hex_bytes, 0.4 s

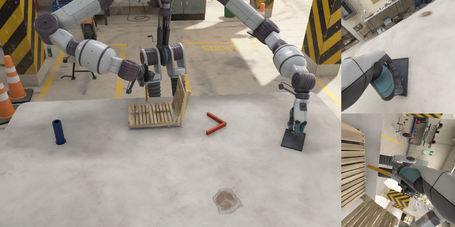R -64 793 1562, 84 43 33, -42 14 90, 0, tips 86 117 98, 31 58 100, 7 49 87. L 586 943 1291, -11 99 7, -3 -7 100, 2, tips 24 -42 133, 27 -74 135, 9 -55 93. Base. Camera 966, 0 54 84, 100 0 0

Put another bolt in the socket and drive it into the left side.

81B809824800800800FFF800800800800800800800800800800800800800800800FC1800800800800800800800800800800800800
